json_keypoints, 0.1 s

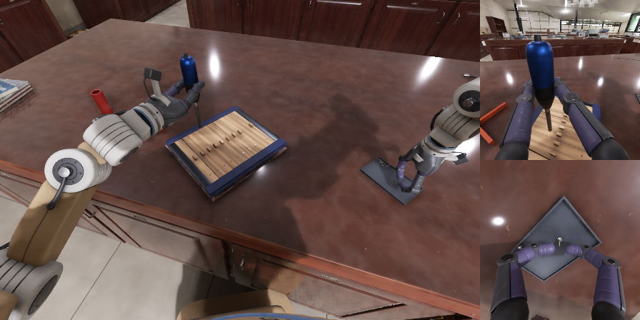R 389 -531 15, 0 0 -100, -93 36 0, 15, tips 0 -16 131, 0 15 130. L 574 19 265, 78 -62 -9, -61 -79 5, 26, tips 0 -5 151, 0 -47 156. Base. Head -8 50. Camera 103 -13 546, 63 -9 -77, -14 -99 0
{"right": {"points": [388.7, -530.1, 134.9, 405.1, -537.0, 15.0, 372.8, -524.4, 14.8], "thumb": [0.0, -15.8, 130.5], "index": [0.0, 15.4, 130.4]}, "left": {"points": [479.9, 93.2, 276.1, 559.8, 1.4, 266.5, 587.8, 37.3, 264.1], "thumb": [0.0, -5.0, 151.3], "index": [0.0, -47.3, 156.3]}, "base": [0.0, 0.0, 0.000], "head": [-0.139, 0.874]}

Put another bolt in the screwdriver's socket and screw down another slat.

{"right": {"points": [389.0, -532.0, 131.1, 405.5, -537.7, 11.1, 373.0, -525.1, 11.1], "thumb": [0.0, -15.9, 130.5], "index": [0.0, 15.5, 130.3]}, "left": {"points": [479.9, 93.3, 276.5, 564.3, 7.2, 266.6, 583.4, 31.6, 265.0], "thumb": [1.0, -61.8, 100.4], "index": [-1.0, 29.8, 136.8]}}
